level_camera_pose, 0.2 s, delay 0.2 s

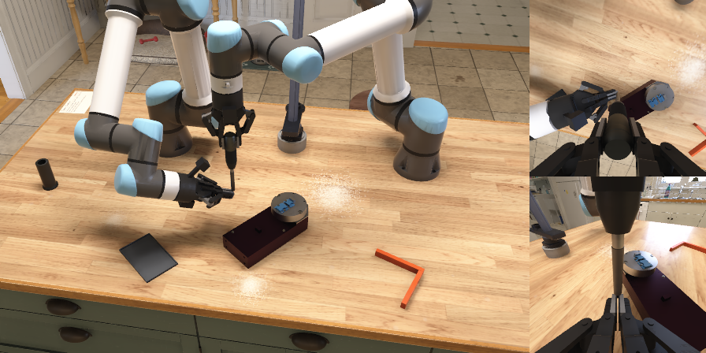R -118 907 1028, 84 45 32, 36 0 -93, 2. L -95 732 1038, 0 100 -2, 99 1 15, 30. Camera 1025, -1 64 77, 100 1 0
R470727507584545532536500407002 L476683509500600498599501515030

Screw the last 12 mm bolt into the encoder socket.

R470727507584544532536500407017 L476683509500600498599500514000
